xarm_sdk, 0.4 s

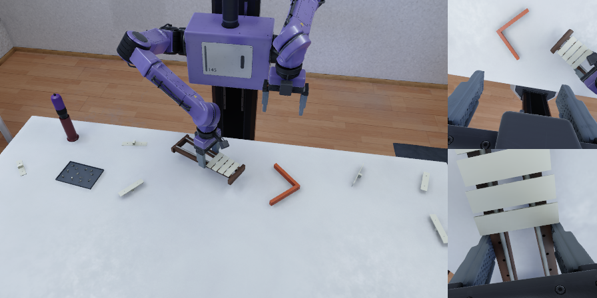R 481 -10 60, 0 0 -100, 89 -45 0, 68. L 522 231 360, 0 0 -100, 0 -100 0, 94. Base. Camera 1364 209 1040, -69 -13 -72, -17 99 -1
right.set_servo_cartesian([481.1, -9.7, 60.1, -179.8, -0.2, 63.0])
right.set_gripper_position(613)
left.set_servo_cartesian([521.9, 230.7, 359.7, 180.0, -0.1, 0.1])
left.set_gripper_position(850)
base.move(0.0, 0.0, 0.0)

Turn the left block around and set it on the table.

right.set_servo_cartesian([480.9, -26.8, 58.9, -180.0, 0.0, 36.0])
right.set_gripper_position(522)
left.set_servo_cartesian([521.4, 230.6, 360.1, 180.0, -0.1, 0.1])
